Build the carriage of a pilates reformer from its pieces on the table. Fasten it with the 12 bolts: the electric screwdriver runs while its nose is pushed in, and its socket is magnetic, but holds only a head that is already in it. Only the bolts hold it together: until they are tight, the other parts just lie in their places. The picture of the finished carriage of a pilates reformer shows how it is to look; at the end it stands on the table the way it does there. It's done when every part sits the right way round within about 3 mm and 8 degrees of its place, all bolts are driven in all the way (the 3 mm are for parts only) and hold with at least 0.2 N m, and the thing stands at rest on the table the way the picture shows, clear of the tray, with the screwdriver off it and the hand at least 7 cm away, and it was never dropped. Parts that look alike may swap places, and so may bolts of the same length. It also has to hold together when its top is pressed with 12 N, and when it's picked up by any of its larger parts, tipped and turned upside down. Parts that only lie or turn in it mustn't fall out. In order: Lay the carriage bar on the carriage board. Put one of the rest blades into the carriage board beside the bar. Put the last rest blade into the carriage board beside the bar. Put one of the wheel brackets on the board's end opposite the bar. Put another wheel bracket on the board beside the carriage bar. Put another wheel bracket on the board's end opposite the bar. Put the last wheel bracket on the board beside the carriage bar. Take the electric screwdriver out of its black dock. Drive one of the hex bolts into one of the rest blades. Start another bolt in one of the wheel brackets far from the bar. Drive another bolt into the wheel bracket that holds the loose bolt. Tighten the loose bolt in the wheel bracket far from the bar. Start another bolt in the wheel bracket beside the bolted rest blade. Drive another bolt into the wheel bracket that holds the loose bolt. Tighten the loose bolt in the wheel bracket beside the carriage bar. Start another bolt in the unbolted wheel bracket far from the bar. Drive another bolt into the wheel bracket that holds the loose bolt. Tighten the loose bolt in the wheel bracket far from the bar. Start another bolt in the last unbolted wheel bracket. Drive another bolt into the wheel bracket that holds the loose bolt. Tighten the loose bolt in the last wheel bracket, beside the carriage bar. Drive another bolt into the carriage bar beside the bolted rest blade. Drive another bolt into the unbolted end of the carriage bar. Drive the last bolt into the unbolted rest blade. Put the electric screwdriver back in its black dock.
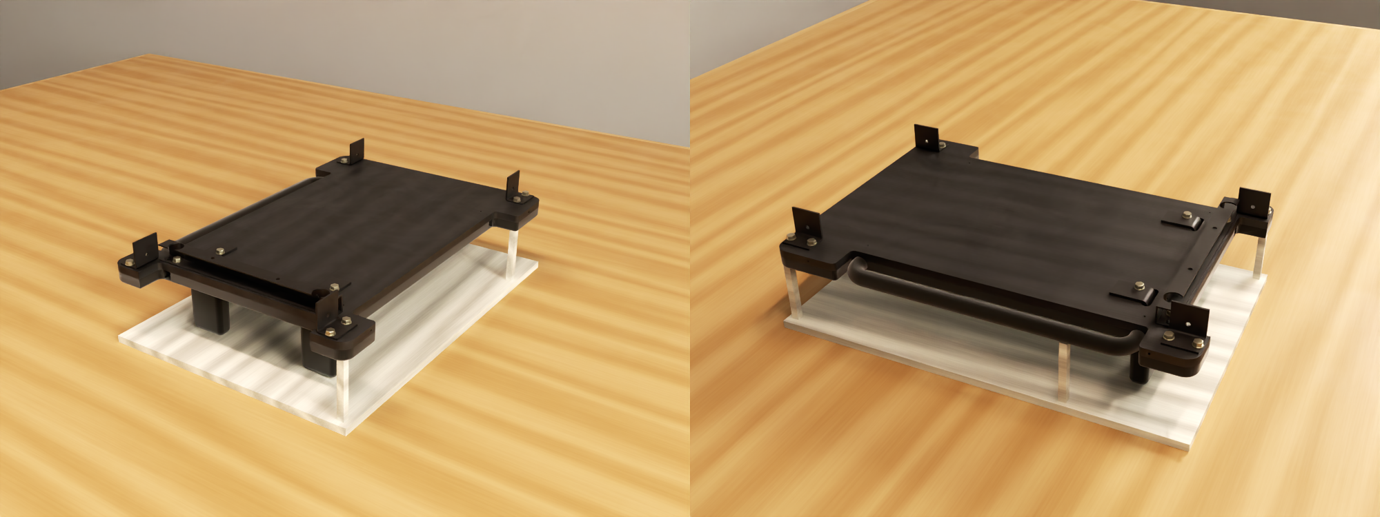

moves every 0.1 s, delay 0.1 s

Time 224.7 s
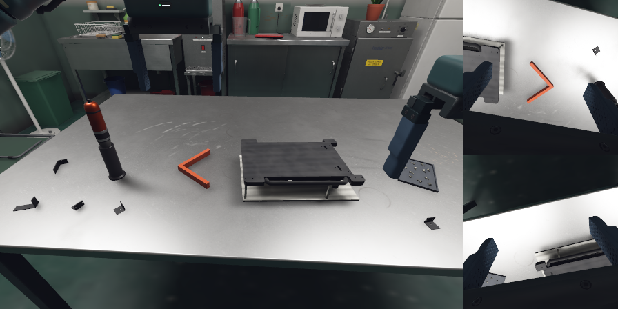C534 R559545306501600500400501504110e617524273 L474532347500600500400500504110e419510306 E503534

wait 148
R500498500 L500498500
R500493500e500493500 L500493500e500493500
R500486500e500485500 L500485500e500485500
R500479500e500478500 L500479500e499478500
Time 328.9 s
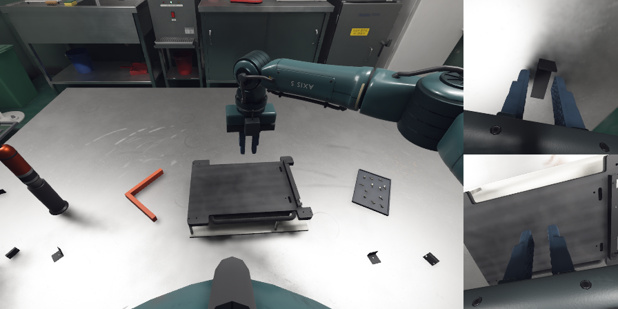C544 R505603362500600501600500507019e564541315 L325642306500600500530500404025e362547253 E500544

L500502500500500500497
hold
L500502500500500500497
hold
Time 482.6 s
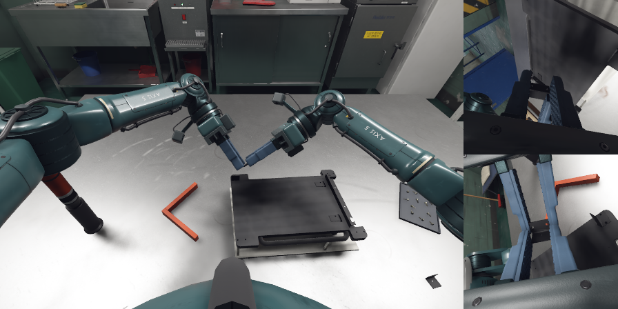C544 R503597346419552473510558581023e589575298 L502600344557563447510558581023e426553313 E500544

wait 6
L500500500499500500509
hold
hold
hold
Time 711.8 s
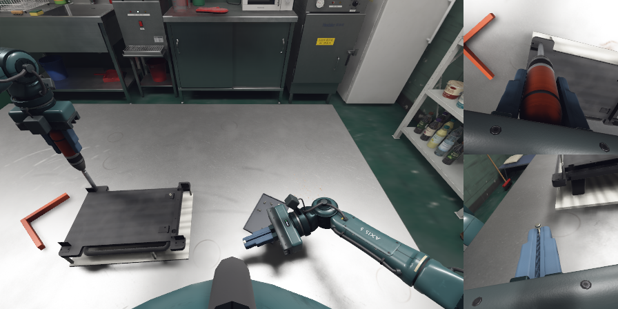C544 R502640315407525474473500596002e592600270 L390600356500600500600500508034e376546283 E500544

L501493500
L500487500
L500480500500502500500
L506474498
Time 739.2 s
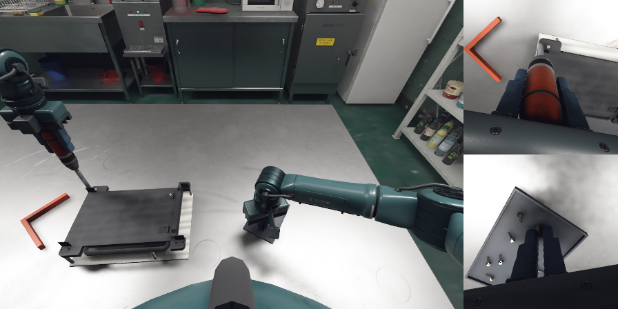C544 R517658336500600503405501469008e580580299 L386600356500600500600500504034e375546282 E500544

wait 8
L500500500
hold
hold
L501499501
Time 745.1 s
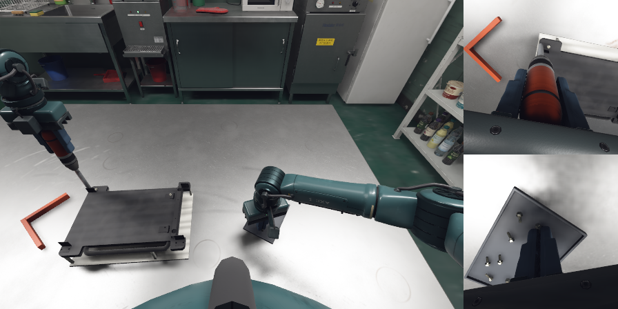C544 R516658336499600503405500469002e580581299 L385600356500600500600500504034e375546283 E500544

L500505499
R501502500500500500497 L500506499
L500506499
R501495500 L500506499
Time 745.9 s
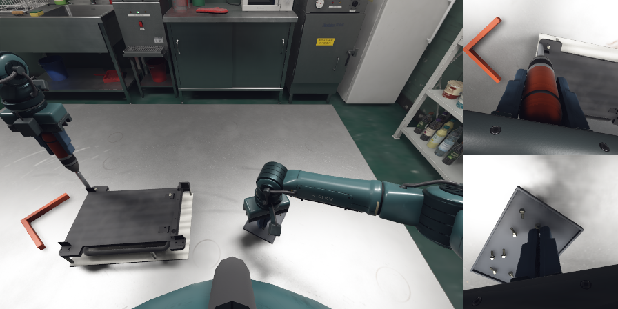C543 R516652334497600498404497472002e581578300 L385601356500600501600500504034e375547282 E500544

R491491480469520516500 L500506499
R488494478465526518500
R486493479465529517500
R486492481466531516500
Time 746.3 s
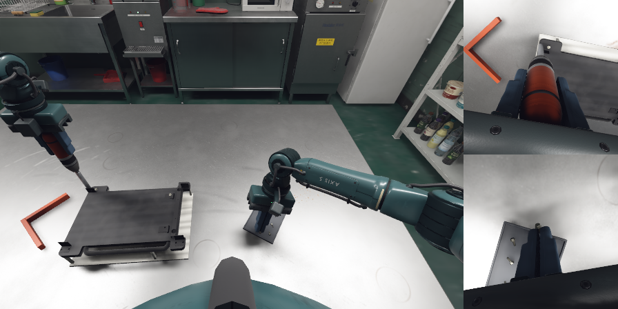C544 R512647326468586461405470512002e582583296 L385601356500600501600500504034e374547282 E500544

R486491483467532516500
R487490484467533514500
R487490486468535513500 L500506499
R489492489471534511500
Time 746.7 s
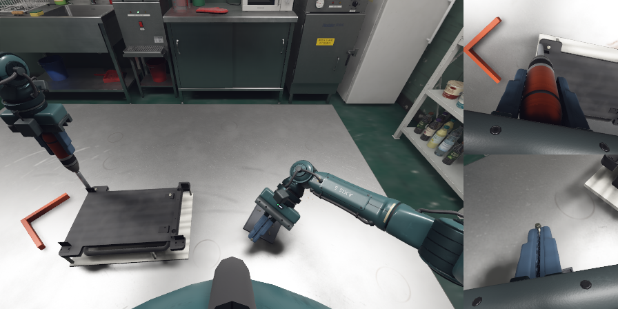C544 R506643318430551451432473568002e587592285 L385601356500600501600500504034e375547282 E500544

R490493491474530509500
R492495494480523506500
R495497497487516504500
R498499499493508503500
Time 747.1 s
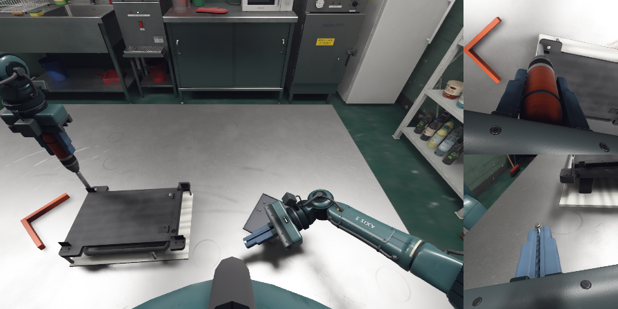C544 R502640316409528471468496595002e593597273 L385602356500600501600500504034e375547282 E500544

R499500500497503501500 L500506499
hold
hold
hold
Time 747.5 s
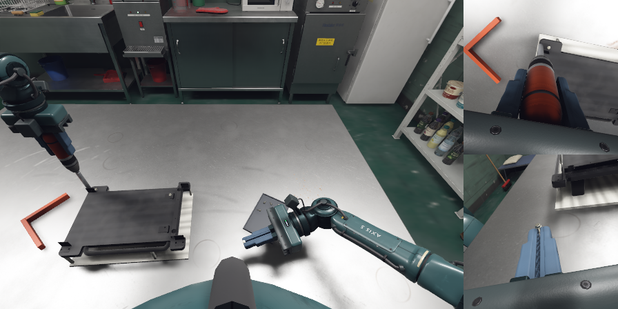C544 R501640315407525474473500596002e593598272 L385602356500600501600500504034e375547282 E500544

hold
L501506499
hold
hold
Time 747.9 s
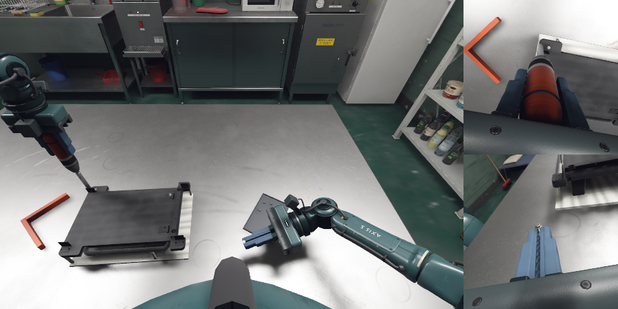C544 R501640315407526474473500596002e593598272 L385602356500600501600500504034e375547282 E500544

hold
hold
hold
hold
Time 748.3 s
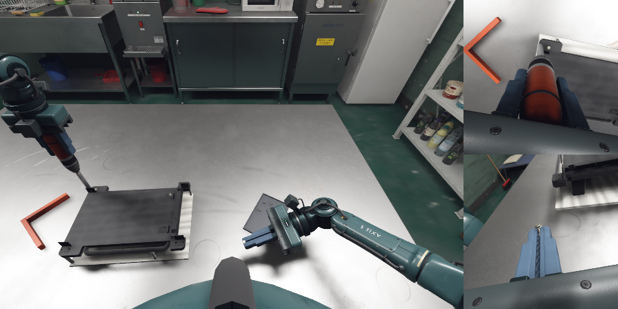C544 R502640315407526474473500596002e593598272 L385602356499600501600500504034e375547282 E500544

hold
hold
hold
hold
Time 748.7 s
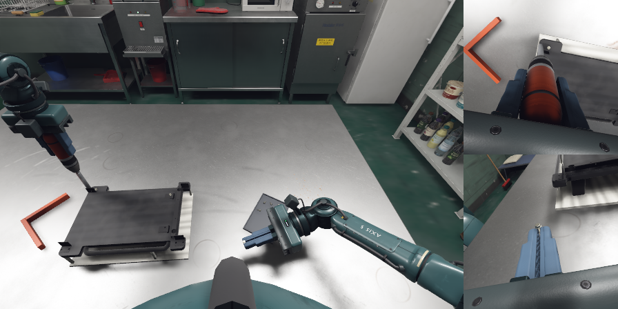C544 R502640315407526474473500596002e593598272 L385602356500600501600500505034e375547282 E500544

hold
hold
hold
L501502499
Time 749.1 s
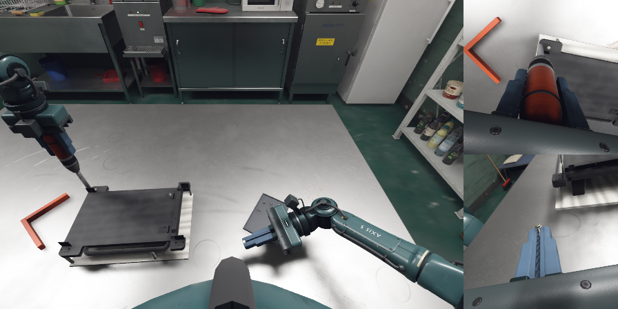C544 R502640315407526474473500596002e593598272 L385602356500600501600500504034e375547282 E500544

L501498500
L501498500
hold
hold
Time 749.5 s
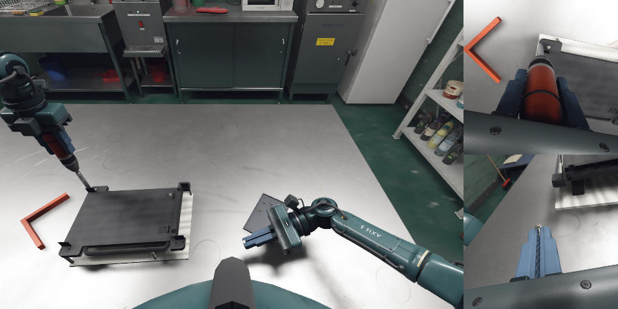C544 R502640315407526474473500596002e593598272 L386601356500600501600500504034e375546282 E500544

hold
hold
hold
hold
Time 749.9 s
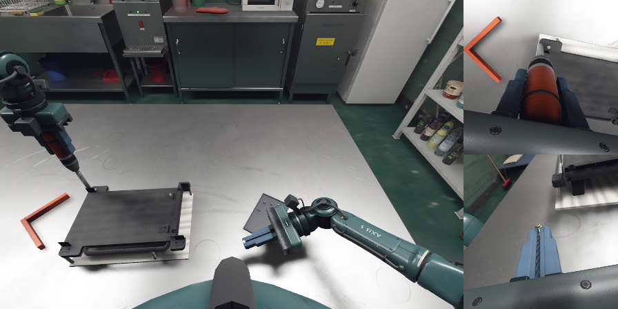C544 R502640315407526474473500596002e593598272 L386601356499600501600501504034e375547282 E500544

hold
L501500500499498499500
L501500501499496499500
L500499501
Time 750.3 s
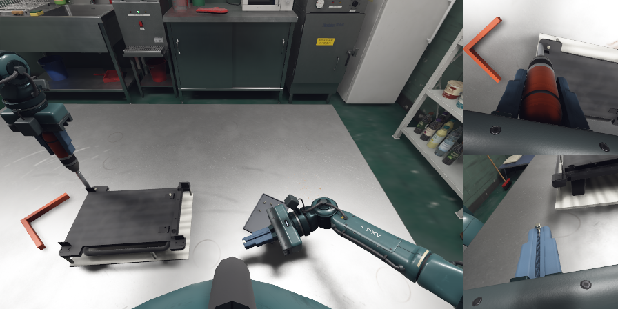C544 R502640315407526474473500596002e593598272 L386601356499600500600501505034e375547282 E500544

L500498500500499499500
hold
L500497500
L501496500
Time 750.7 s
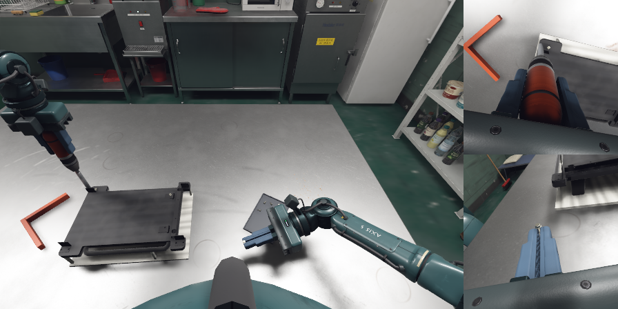C544 R502640315407526474473500596002e593598272 L386601356500600500600500508034e375546283 E500544

L501495500
hold
L501495500
L504495500500502500500
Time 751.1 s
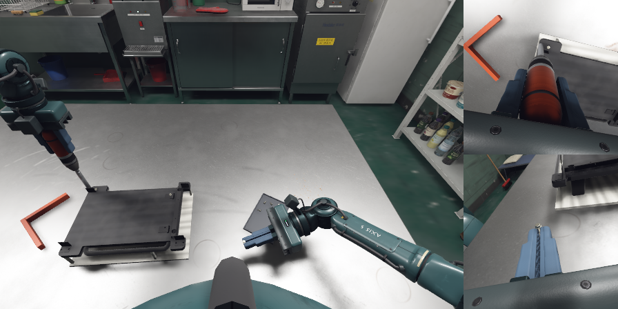C544 R502640315407526474473500596002e593598272 L386600356500600500600500508034e375546283 E500544

L509495501500504500500
L511497501
L509500500
L505503499
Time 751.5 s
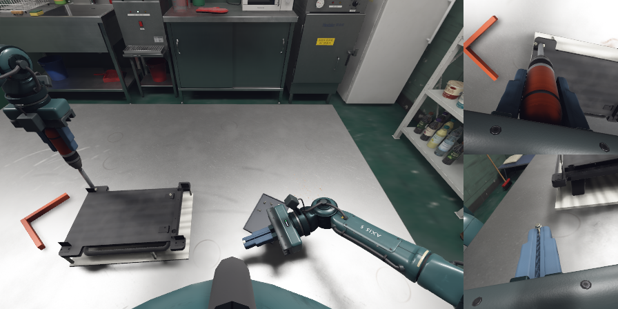C544 R502640315407526474473500596002e593598272 L389599356500600500600500504034e376546283 E500544

L502504500
L500503500
hold
hold
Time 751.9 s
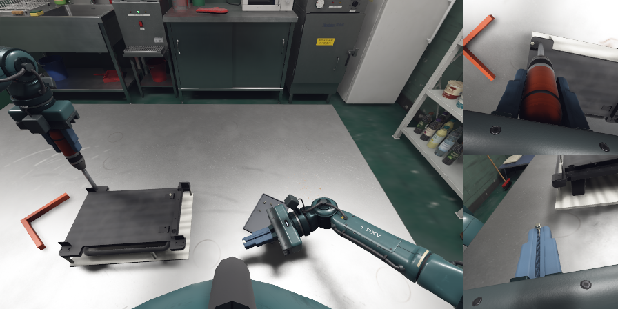C544 R502640315407526474473500596002e593598272 L390600356500600500600500504034e376546284 E500544

hold
hold
hold
hold
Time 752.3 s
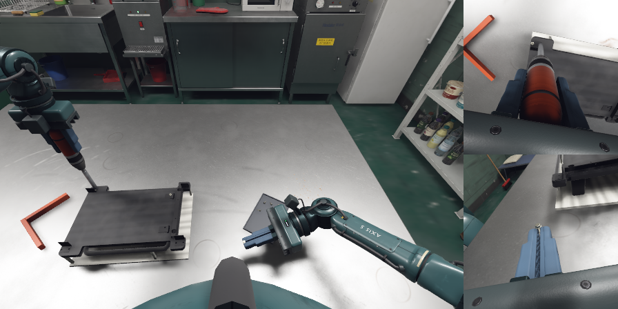C544 R502640315407526474473500596002e593598272 L390600356500600500600500504034e376546284 E500544

hold
L500500500
hold
L499500499
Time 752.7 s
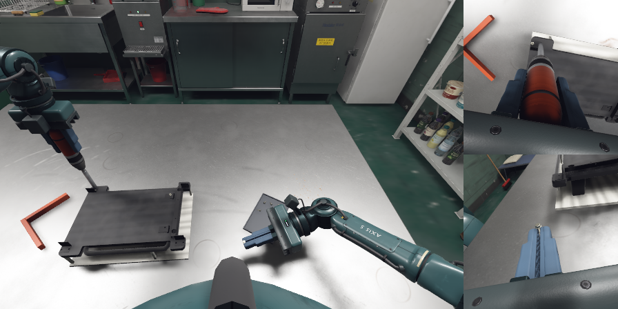C544 R502640315407526474473500596002e593598272 L390600356500600500600500504034e376546284 E500544

hold
L498500499
hold
hold
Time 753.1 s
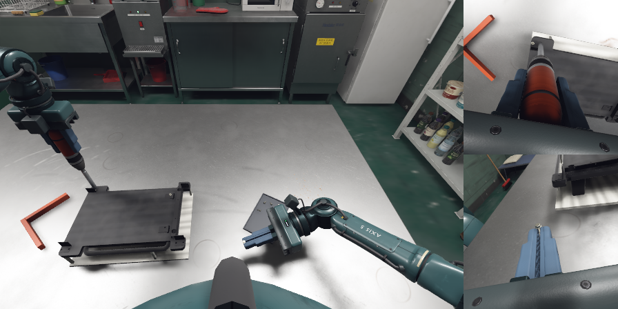C544 R502640315407526474473500596002e593598272 L390600356500600500600500504034e375546283 E500544

hold
hold
hold
L501499499
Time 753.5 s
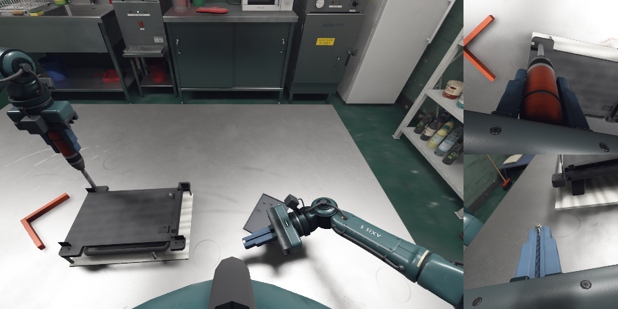C544 R502640315407526474473500596002e593598272 L390600356501600501600499504034e375547283 E500544

hold
hold
hold
hold
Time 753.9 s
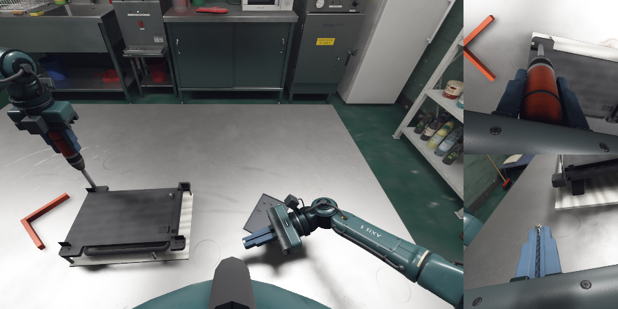C544 R502640315407526474473500596002e593598272 L390600356500600501600500504034e375546283 E500544

hold
hold
hold
L500500500
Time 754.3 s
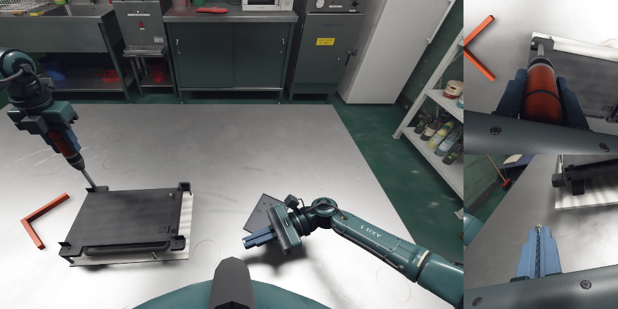C544 R502640315407526474473500596002e593598272 L390600356500600501600500504034e375546283 E500544

hold
L500501499
hold
hold
